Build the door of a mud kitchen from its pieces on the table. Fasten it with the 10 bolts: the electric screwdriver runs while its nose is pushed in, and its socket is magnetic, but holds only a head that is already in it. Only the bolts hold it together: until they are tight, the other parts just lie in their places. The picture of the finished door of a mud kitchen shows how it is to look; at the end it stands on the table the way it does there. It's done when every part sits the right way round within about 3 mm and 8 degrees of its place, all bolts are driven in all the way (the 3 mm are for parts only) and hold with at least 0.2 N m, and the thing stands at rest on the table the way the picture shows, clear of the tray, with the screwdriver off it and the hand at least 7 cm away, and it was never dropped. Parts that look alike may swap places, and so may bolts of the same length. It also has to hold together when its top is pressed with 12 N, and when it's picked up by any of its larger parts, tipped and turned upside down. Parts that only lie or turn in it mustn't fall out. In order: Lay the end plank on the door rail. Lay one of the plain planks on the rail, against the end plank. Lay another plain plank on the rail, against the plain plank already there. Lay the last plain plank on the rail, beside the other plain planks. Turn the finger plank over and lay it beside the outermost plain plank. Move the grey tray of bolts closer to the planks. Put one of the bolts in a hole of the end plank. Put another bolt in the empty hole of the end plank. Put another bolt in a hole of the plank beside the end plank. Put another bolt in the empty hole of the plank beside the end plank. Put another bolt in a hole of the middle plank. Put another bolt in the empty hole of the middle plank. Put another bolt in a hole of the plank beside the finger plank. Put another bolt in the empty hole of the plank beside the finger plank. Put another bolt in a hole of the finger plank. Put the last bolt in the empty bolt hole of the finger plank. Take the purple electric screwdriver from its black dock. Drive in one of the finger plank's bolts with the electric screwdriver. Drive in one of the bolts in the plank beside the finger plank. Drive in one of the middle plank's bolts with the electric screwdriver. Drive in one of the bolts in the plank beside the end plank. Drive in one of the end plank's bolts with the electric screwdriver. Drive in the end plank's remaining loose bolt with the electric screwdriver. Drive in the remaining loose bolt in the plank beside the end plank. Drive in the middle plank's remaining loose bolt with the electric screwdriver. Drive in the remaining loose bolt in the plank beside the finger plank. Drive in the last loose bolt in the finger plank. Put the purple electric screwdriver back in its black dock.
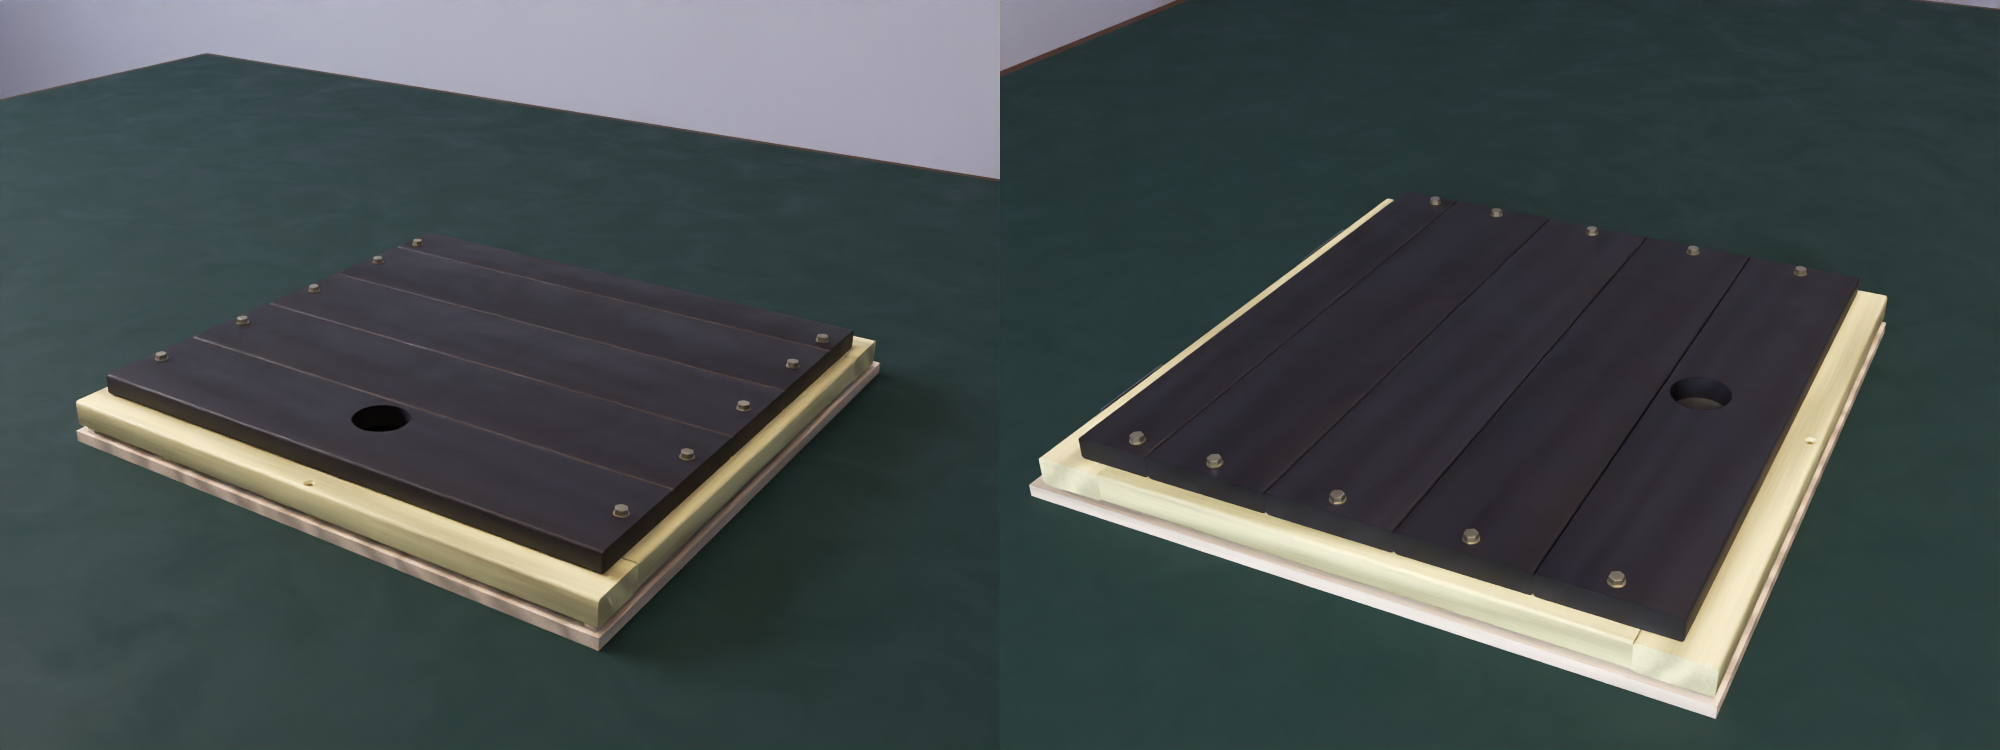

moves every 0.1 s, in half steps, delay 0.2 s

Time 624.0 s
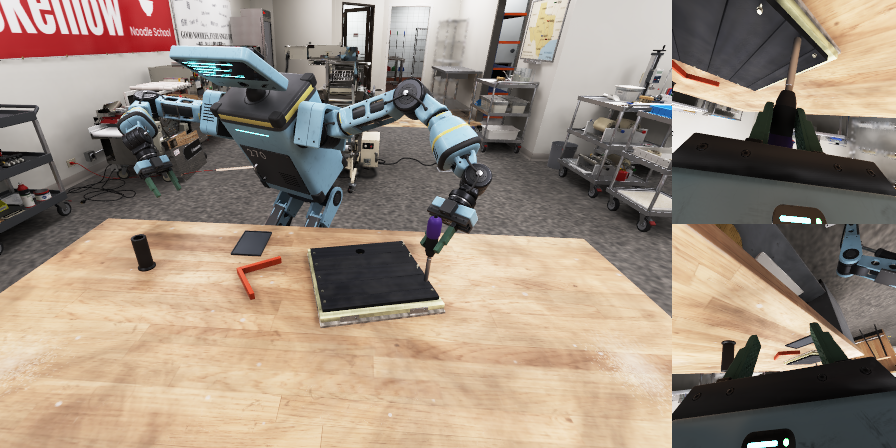C528 R351625538551579465557500582070e303563630 L558616433441564450565500424029e556540516

L497512500
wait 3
L497508500
L497504500
L497500500
L497494500
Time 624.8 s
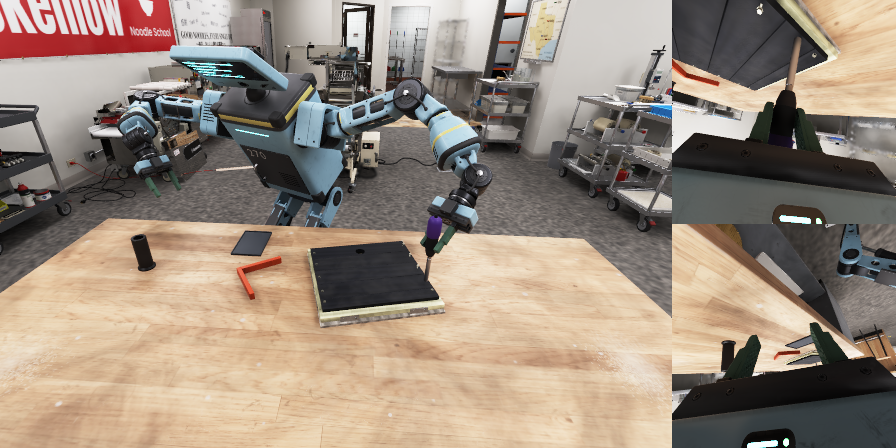C528 R351625538551579465557500582070e303563630 L558616433441564450565500424029e557540516

L497488500
L498480501
L498470504
L498472514498500501500
L496478525
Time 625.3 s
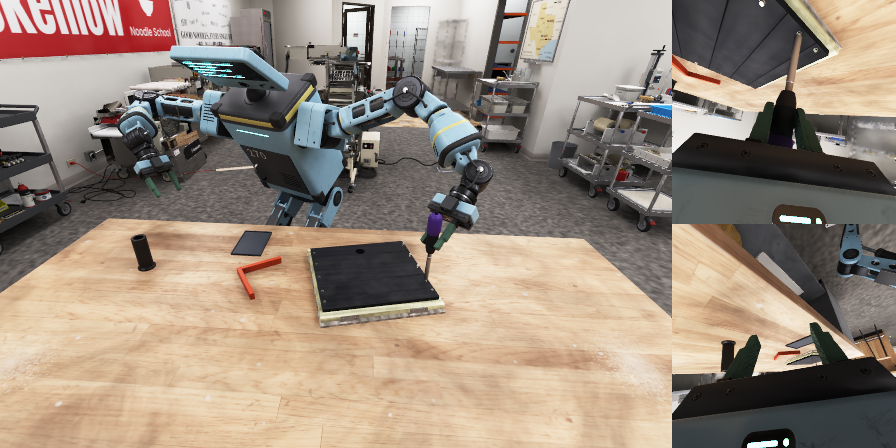C528 R351625538551579465557500582070e303563630 L558613433441564451565501424029e556538516

L496486538e492468523
L492490546
L492496546
L494502542500500503500
L495504534
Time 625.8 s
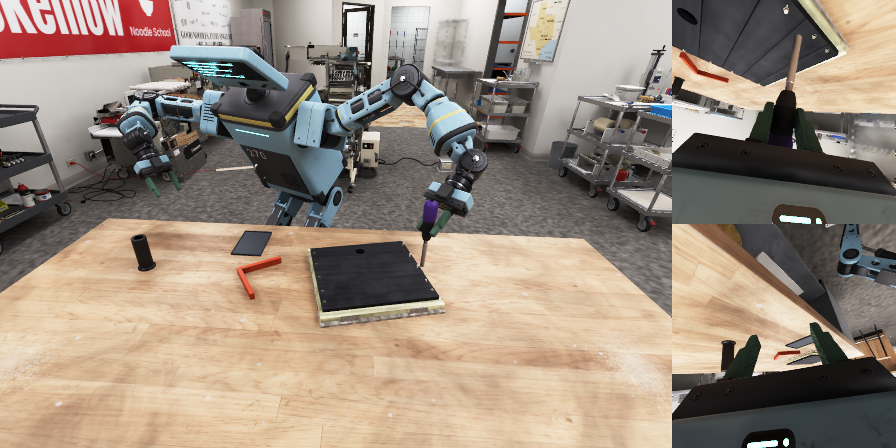C528 R351625538551579465557500582070e303563630 L556609442441563450565500424029e554531522

L497504520
L499504508
hold
hold
hold
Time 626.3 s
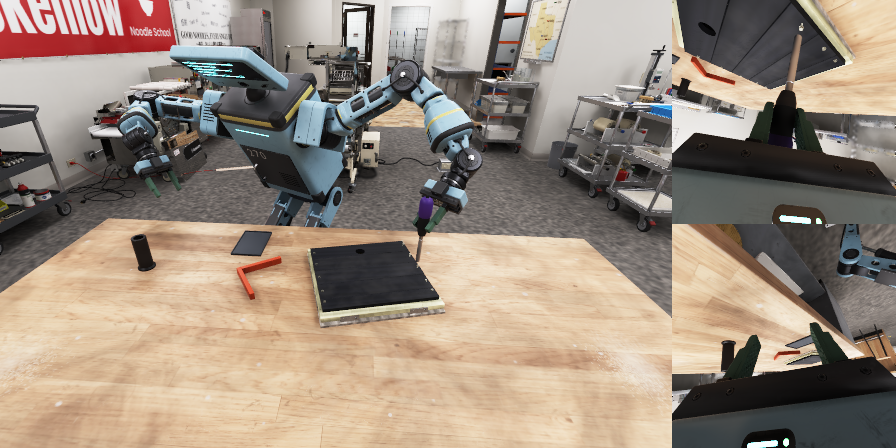C528 R351625538551579465557500582070e303563630 L555610448440563450565501424029e555528527

hold
hold
L500498500
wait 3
L500500500
L501504502
L503508500
L502510499
L500510500
L501508502
